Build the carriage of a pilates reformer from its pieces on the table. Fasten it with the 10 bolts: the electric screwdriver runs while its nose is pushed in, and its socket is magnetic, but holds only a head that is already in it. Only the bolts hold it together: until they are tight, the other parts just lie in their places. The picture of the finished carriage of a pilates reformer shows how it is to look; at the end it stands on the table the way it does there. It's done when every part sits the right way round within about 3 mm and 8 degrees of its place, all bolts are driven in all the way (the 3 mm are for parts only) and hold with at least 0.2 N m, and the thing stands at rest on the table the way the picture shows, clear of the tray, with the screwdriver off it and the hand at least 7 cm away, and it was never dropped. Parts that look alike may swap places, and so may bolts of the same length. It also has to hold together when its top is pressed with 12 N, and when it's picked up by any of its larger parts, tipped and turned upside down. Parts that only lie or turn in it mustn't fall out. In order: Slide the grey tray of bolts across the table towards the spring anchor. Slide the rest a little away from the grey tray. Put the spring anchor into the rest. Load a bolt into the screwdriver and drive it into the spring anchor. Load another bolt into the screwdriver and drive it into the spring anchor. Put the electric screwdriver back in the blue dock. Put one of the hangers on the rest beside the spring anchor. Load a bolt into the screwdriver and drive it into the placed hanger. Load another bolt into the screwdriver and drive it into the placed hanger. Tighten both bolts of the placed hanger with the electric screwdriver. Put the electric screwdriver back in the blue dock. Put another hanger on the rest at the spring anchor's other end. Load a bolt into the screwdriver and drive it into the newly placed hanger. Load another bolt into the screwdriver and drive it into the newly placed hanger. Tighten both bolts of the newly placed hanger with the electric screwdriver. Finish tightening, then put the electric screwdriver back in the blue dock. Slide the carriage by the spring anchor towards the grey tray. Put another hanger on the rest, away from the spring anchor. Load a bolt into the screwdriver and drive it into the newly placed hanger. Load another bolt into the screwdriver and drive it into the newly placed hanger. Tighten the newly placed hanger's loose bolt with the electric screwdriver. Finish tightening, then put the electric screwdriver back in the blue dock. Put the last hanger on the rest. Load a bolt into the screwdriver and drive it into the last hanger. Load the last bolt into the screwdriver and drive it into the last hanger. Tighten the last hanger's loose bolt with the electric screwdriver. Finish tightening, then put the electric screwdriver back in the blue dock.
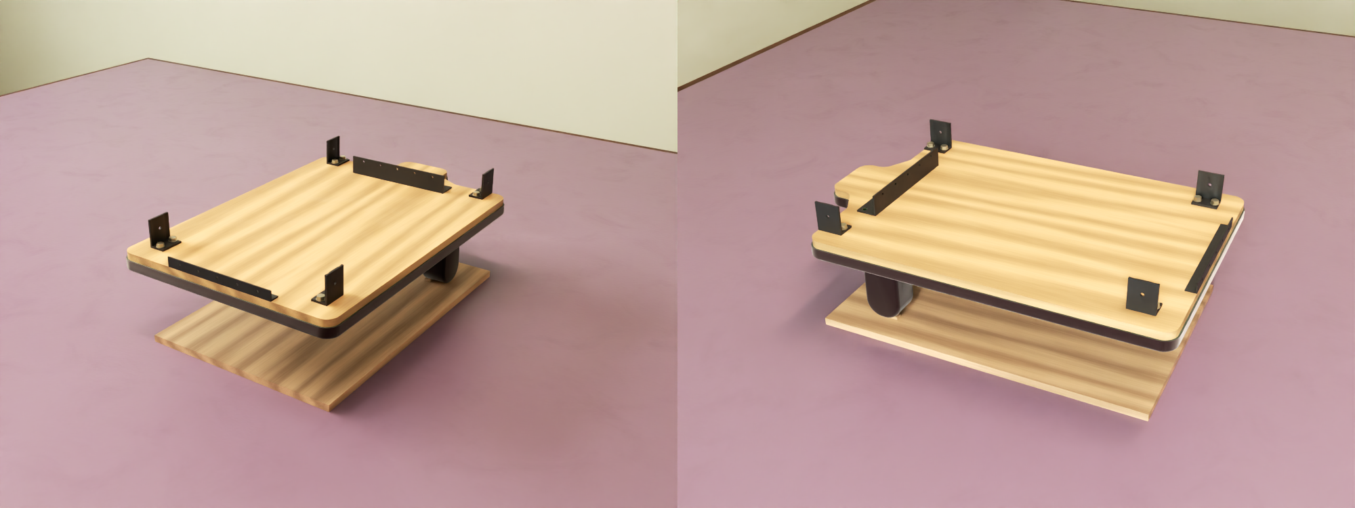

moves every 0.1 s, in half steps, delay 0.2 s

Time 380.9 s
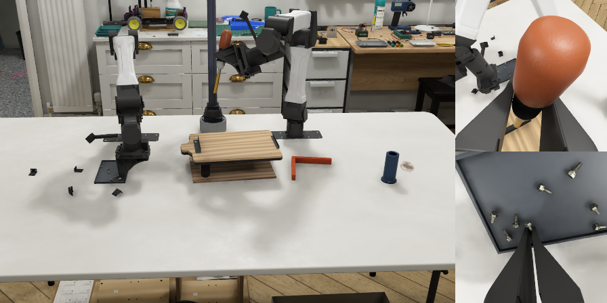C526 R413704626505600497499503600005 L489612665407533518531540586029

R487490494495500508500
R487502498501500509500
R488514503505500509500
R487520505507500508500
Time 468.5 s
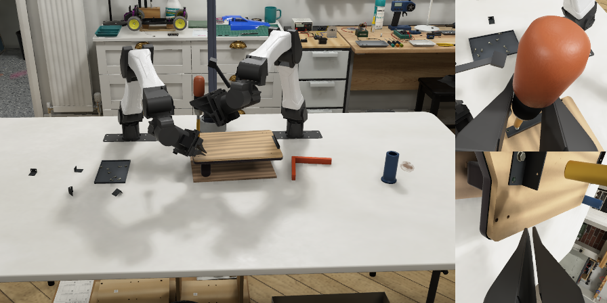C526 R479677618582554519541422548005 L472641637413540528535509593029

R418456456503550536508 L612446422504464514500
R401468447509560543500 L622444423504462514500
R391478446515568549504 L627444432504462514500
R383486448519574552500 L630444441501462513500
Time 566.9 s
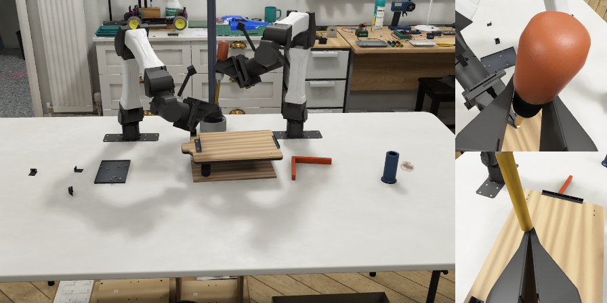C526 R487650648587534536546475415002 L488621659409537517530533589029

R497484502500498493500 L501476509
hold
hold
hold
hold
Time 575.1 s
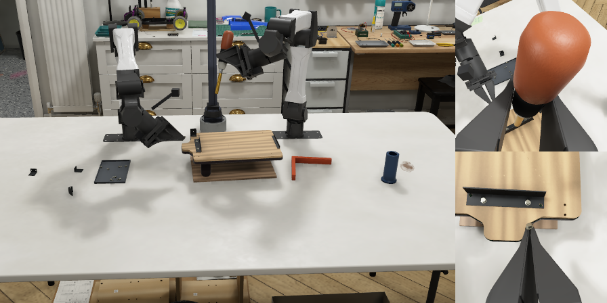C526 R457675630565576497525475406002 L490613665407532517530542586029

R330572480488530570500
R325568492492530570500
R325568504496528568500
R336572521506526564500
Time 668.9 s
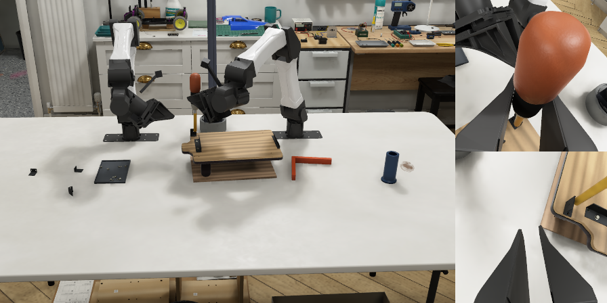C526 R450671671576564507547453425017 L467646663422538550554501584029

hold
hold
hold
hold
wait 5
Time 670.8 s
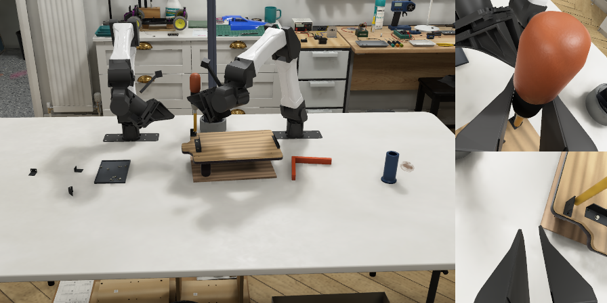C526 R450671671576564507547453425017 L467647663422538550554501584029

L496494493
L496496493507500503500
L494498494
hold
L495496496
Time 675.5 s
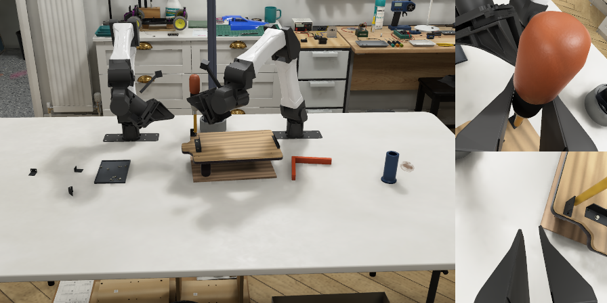C526 R450671671576564507547453425017 L466648662422538550554499584029

hold
L496490498
L496488498501500506500
hold
L498486497
L498488497
hold
L496490498
L497494495503502505500
L497496495
L496500493505500504500
hold
L495496496
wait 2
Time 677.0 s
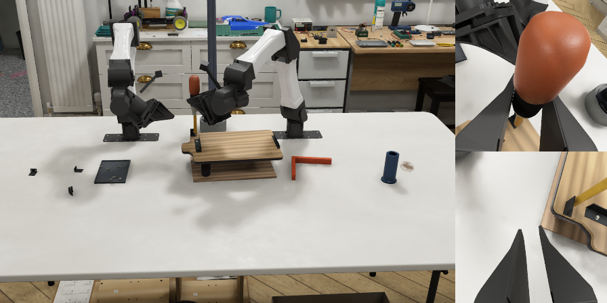C526 R450671671576564507547453425017 L466648662423538550554498584029

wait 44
L498494497
L498490497500502507500
L499488498
L497488499
L497488499498502508500
hold
L496490498
L498492497
L498494497500502507500
hold
L497496495
hold
hold
hold
hold
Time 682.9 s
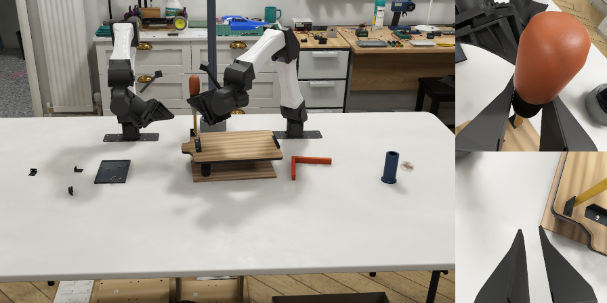C526 R450671671576564507547453425017 L466648662422538550554499584029

hold
hold
hold
hold
hold
hold
hold
hold
hold
hold
hold
hold
hold
hold
hold
hold
hold
hold
hold
hold
hold
hold
hold
hold
hold
hold
hold
hold
hold
hold
hold
hold
hold
hold
hold
hold
hold
hold
hold
hold
hold
hold
hold
hold
L496494498
L496488498502502508500
L496482498503502510500
hold
L495484496505502509500
L495486496
L495488496
hold
hold
hold
hold
hold
hold
hold
hold
hold
hold
hold
hold
hold
hold
hold
hold
hold
hold
hold
hold
hold
hold
hold
hold
hold
hold
hold
hold
hold
hold
hold
hold
hold
hold
hold
hold
hold
hold
hold
hold
hold
hold
hold
hold
hold
hold
hold
hold
L495488496504500507500
L495488496503500505500
hold
L495488496505500504500
hold
hold
L496490493505498501500
L496492493
L496494493
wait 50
L498476501502500508500
L501456506497502514500
L502448508495502515500
L502446508
L505444509494502517500
L505444509
L506442510
L506440510
L507438512492502518500
L507436512
hold
hold
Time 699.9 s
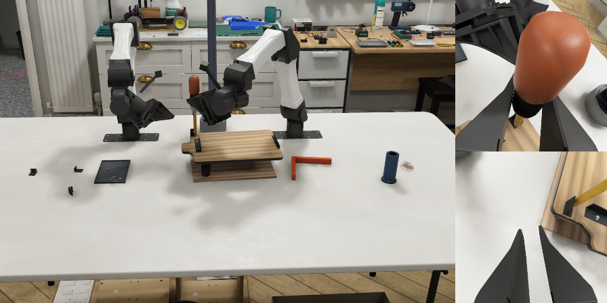C526 R450671671576564507547452425017 L466648662422538550554498584029

hold
L507440512
hold
hold
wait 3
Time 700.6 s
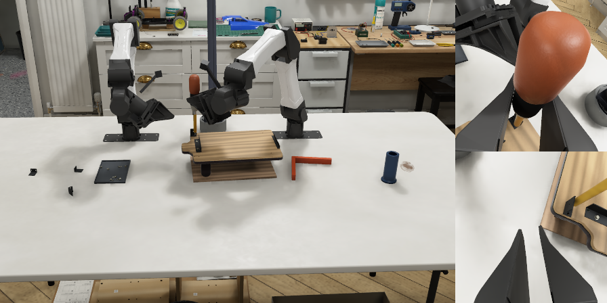C526 R450671671576564507547452425017 L466647662422538550554499584029

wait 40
L505450509495502515500
L502468503497502511500
L499484498500502507500
L498486497
L498486497
hold
L498486497501500506500
L498490497
L497494495502500503500
L496496493
L494500494504500502500
hold
hold
L496496493
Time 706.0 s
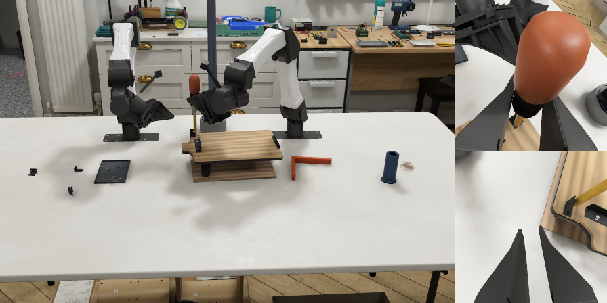C526 R450671671577564507547452425017 L466648662422538550554499584029

hold
hold
hold
hold
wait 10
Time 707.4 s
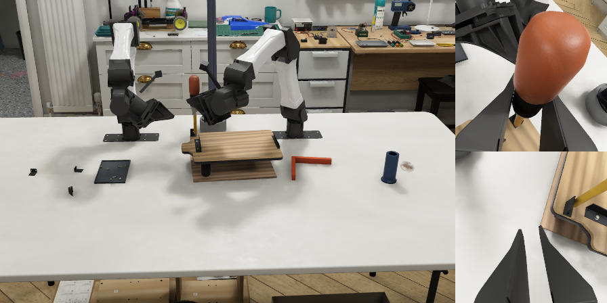C526 R450671671577564507547452425017 L466648662422538550554498584029

hold
hold
hold
hold
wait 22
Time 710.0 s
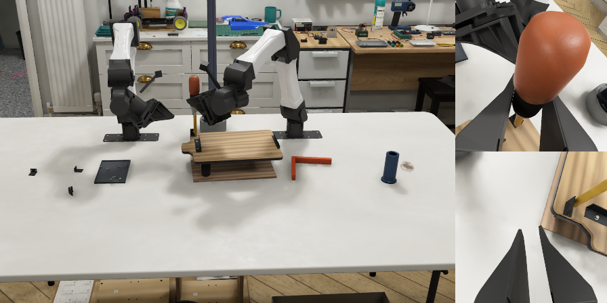C526 R450671671577564507547452425017 L466648662422538550554498584029

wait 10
L496482498505500509500
L497474499506502510500
L497470499509500511500
hold
L497470499
L497470499512500512500
L497472499
L497474499
L496476498511500510500
L496478498
L496480498511500510500
hold
hold
hold
hold
hold
hold
hold
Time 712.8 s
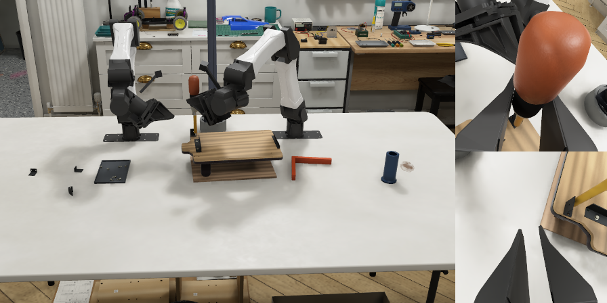C526 R450671671577564507547452425017 L466648661422538550553497585029

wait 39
L497478499
L497478499506502510500
L498476501502502511500
L498476501500502512500
hold
L498478501
L500478500500504512500
L500480500
L499482498
L496484498
L496486498503502510500
hold
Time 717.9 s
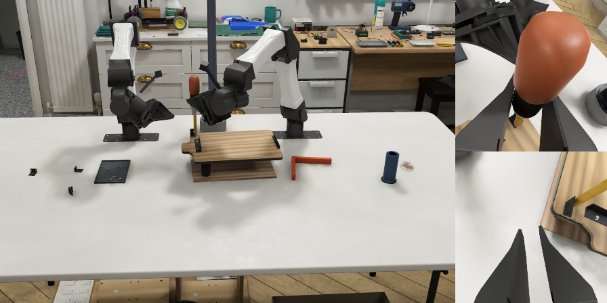C526 R450671671577564507547452425017 L466648662422538550554498584029

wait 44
L496484498
L496478498506502510500
L497474499507502512500
L497472499
L497472499509500511500
L497470499
hold
L497472499
L496474500
L495476499511500510500
L496478498
L496478498
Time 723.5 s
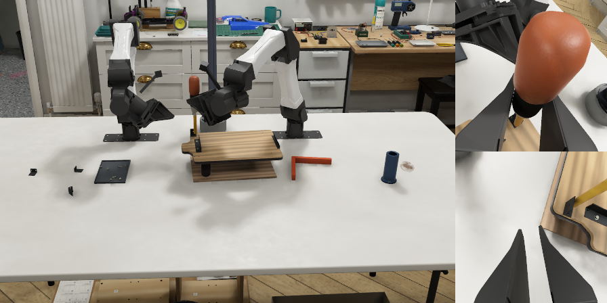C526 R450671671577564507547452426017 L466648662422538550554498584029

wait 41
L497474499
L501460506504502514500
L507444512499504517500
L508438514497504518500
L508436514
L506434515496502521500
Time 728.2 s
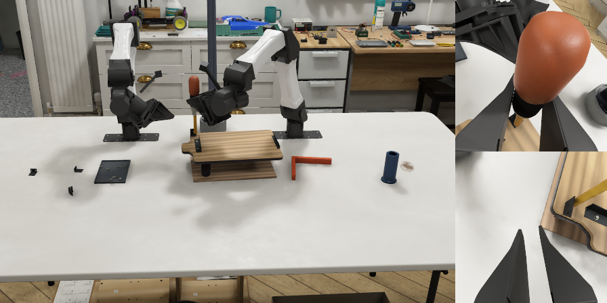C526 R450671671577564507547452426017 L466648662422538550553497584029

L506432515
L508430514494502522500
L508430514
L508432514
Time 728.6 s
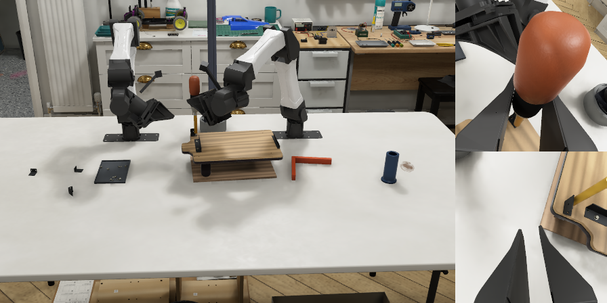C526 R450671671577564507547452426017 L466648662423538551554497584029

L506434515494504522500
L507434517
L508434518493506523500
L511434519491506524500
L512434521489506525500
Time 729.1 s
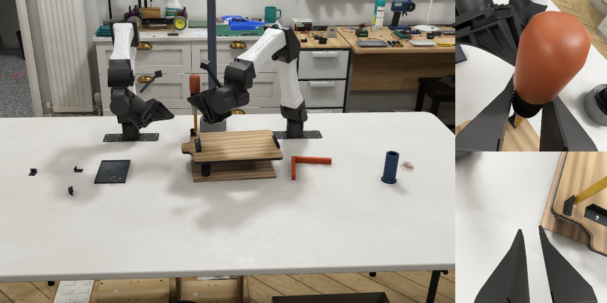C526 R450671671577564507547452426017 L467647662422538550554499584029

L512434521491506524500
hold
hold
hold
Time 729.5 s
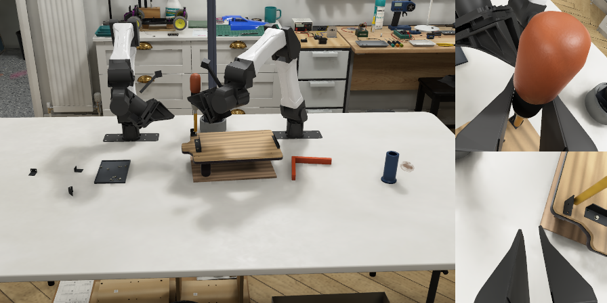C526 R450671671577564507547452426017 L467646663422538550555502584029

hold
hold
hold
hold
hold
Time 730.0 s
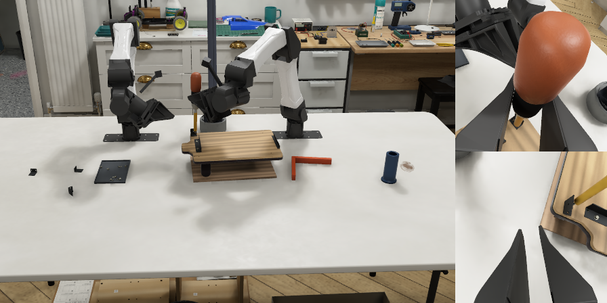C526 R450671671577564507547452426017 L467646663422538550555504583029

hold
hold
hold
hold
hold
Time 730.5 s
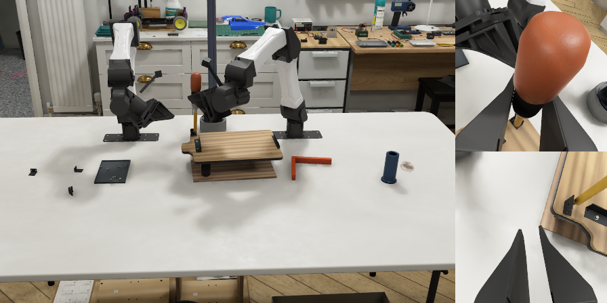C526 R450671671577564507547452426017 L467646663422538550555504583029

hold
hold
hold
hold
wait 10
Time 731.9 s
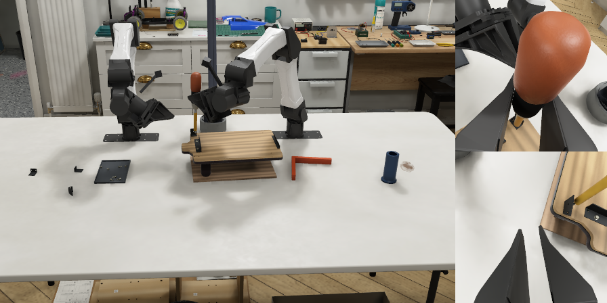C526 R450671671577564507547452426017 L467646663422538550555504583029

hold
hold
hold
hold
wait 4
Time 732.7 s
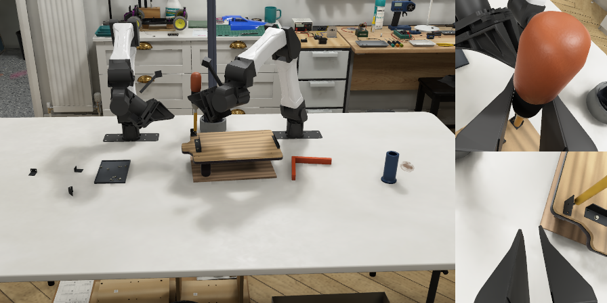C526 R450671671577564507547452426017 L467646663422538550555504583029

hold
hold
hold
hold
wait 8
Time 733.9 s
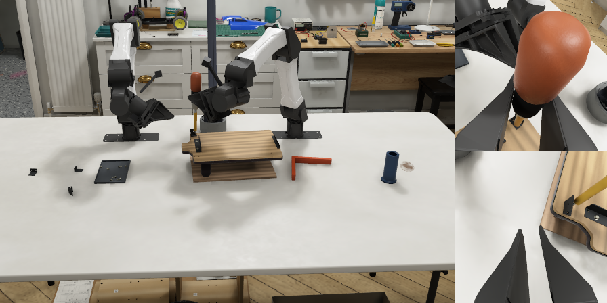C526 R450671671577564507547452426017 L467646663422538550555504583029

hold
L504458511501502513500
L499478503502500508500
L497484499505500504500
L496484498507498503500
L496484498508498502500
L497484495510496501500
L495488496
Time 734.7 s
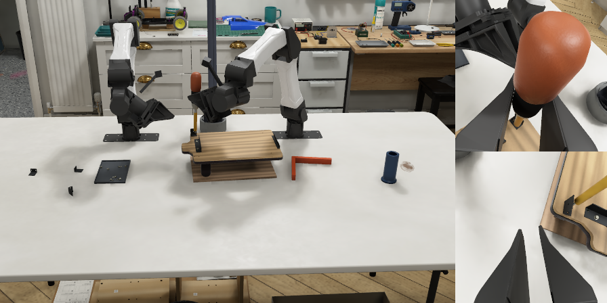C526 R450671671577564507547452426017 L467646663422538550555503583029

L495490496510498501500
L495494496
L496498493
L494498494507500500500
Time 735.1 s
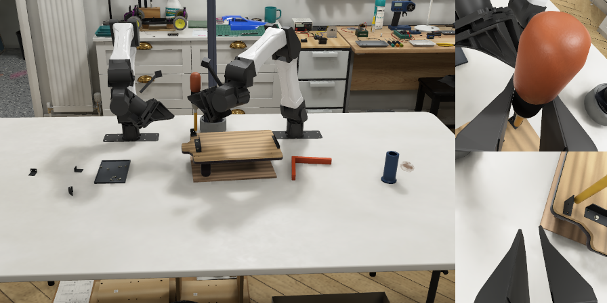C526 R450671671577564507547452426017 L467646663422538550554500584029

L494500494
hold
hold
hold
